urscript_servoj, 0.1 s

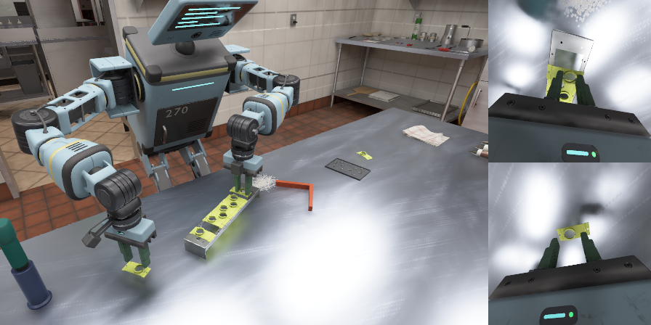R joints 117 53 -98 78 -90 79 -98, 581 -399 40, 0 0 -100, -84 -55 0, 42. L joints 118 3 -95 75 89 -85 6, 530 -39 71, -1 1 -100, 91 40 0, 25. Torso joints 355. Base. Camera 1144 -490 601, -70 52 -49, 60 80 0
servoj([2.0454, 0.9324, -1.7136, 1.3677, -1.5679, 1.3719, -1.7118]) # right
rq_move(158) # right
servoj([2.0661, 0.0573, -1.6594, 1.3074, 1.5587, -1.4774, 0.0974]) # left
rq_move(197) # left
set_torso([0.355])
set_base([0.000, 0.000, 0.0000])

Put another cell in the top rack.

servoj([2.0643, 0.0601, -1.6603, 1.3101, 1.5568, -1.4758, 0.0976]) # left
rq_move(201) # left
